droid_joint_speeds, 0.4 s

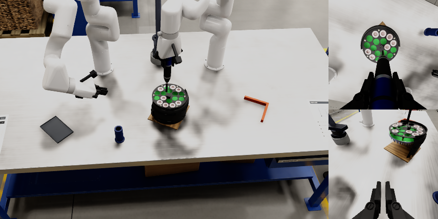R joints -14 10 -12 132 42 88 -153, 386 -307 147, -22 83 -50, 97 26 0, 8. L joints 32 -1 10 100 1 81 61, 413 11 341, 0 -1 -100, 33 -94 1, 34. Camera 1558 -116 1337, -65 7 -75, 8 100 2

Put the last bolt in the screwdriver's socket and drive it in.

[0.00, 0.00, 0.00, 0.00, 0.00, 0.00, 0.00, 0.90, -0.02, -0.03, -0.02, 0.07, -0.01, -0.04, -0.16, 1.00]
